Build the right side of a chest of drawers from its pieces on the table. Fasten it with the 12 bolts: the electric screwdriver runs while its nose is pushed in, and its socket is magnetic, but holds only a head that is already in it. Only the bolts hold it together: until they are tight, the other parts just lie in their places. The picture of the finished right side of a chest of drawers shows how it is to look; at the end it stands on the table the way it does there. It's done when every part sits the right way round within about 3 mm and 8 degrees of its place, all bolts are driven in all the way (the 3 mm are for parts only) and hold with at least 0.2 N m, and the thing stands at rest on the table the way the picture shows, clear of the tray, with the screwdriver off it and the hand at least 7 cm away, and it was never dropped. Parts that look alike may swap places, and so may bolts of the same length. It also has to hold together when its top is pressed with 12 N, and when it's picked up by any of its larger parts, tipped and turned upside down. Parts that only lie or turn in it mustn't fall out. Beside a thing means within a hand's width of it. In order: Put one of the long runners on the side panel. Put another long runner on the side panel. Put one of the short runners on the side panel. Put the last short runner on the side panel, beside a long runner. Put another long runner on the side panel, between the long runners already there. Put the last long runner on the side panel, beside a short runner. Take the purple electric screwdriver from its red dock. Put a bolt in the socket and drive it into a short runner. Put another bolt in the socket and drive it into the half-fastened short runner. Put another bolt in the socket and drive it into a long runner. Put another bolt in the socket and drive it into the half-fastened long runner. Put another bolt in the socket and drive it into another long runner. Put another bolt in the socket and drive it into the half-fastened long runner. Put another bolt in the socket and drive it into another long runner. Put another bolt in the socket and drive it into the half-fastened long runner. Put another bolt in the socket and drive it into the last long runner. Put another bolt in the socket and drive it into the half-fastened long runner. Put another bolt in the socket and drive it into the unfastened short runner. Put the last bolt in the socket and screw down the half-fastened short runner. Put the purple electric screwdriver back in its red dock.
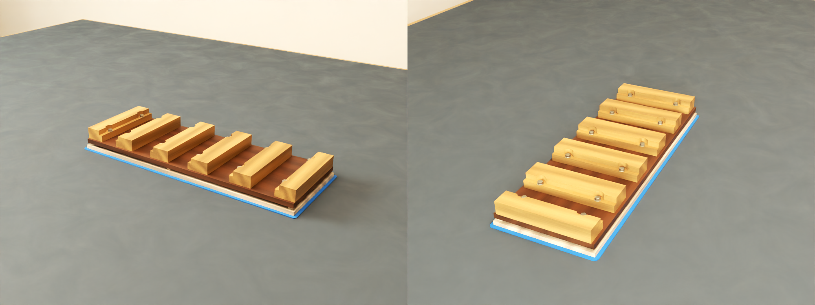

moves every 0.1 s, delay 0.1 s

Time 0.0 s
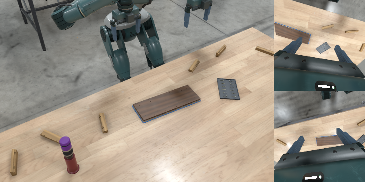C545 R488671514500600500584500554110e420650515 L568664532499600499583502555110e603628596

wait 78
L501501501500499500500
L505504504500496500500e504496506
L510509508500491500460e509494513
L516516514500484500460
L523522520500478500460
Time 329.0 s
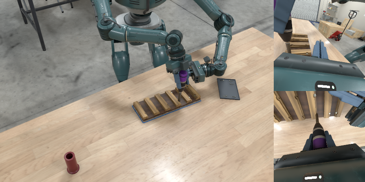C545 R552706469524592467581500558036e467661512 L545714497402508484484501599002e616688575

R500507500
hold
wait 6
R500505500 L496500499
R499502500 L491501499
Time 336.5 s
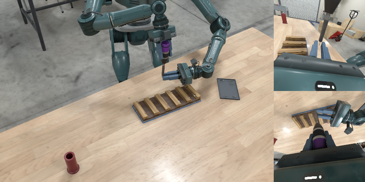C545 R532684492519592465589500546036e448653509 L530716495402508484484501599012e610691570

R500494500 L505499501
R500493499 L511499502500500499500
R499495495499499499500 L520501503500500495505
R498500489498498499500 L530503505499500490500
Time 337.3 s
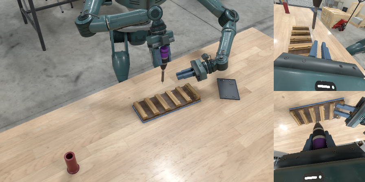C545 R530688483523589461586500551036e445655510 L551718498407533485486506599014e620682575

R497524488498498498500 L558508508499503471500
R498518494 L558507509500504471500
R500511499 L559507508500504470500e512470505
R501505500 L560507508500504470500
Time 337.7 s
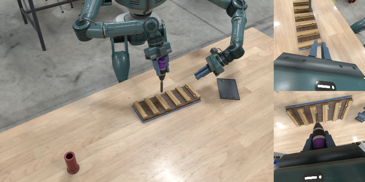C545 R529697479526588460585499553036e441661511 L575721502428568488494511599014e628668579

R500501501500499500500 L561506509501505470500
L561506510502505471500
L561505509502506471500
L559506509502506472500
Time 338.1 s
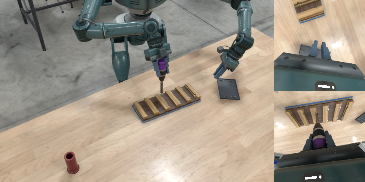C545 R529698479526588460584500554036e441662511 L601723505462592493505510599014e632659581

L553507508502505475500
L544509507502504479500e501492499
L531511505502503485500
L519511502501502490500
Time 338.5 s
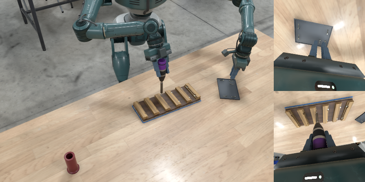C545 R529698479526588460584500554036e441662511 L622726509494600497514504599014e633655582

R501498500 L508510501
L501507501
R500499500
L499501500
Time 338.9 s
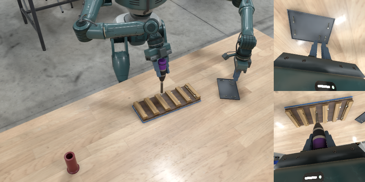C545 R530698479526588460584500554036e441662511 L625729509500600498516502599014e633655581

hold
hold
hold
hold
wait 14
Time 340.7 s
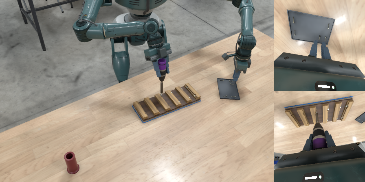C545 R530698479526588460584500554036e441662511 L625730509500600498516502599014e632655581

hold
hold
hold
hold
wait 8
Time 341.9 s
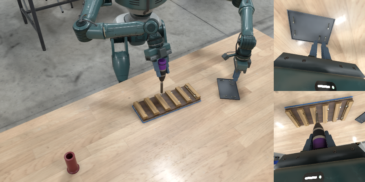C545 R530698479526588460584500554036e441662511 L625730509500600498516502599014e632655581

hold
hold
hold
hold
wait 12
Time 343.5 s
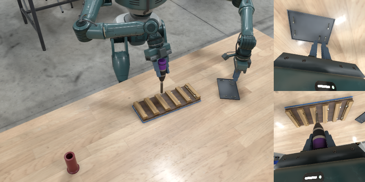C545 R530698479526588460584500554036e441662511 L625730509500600498516502599014e632655581

hold
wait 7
R500500501 L500502500500500500497
R499503501 L500508499500500500496
R499506501 L499515499501499500500
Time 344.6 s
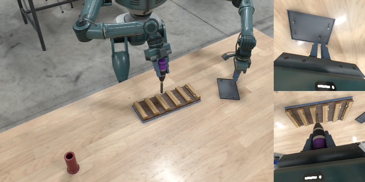C545 R530699479526588460584500554036e441662511 L625730509500600498516502599010e632655581

R499505500 L498519500
R500503500 L498519500500499500500
R500501501 L500514500
R500501501 L500507499
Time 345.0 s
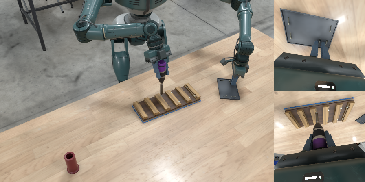C545 R529701479526588460584499554036e441663511 L624738509500600499514502599010e631658579

R499500501 L500503499
R499500501 L500501500
hold
R501500499502500501500
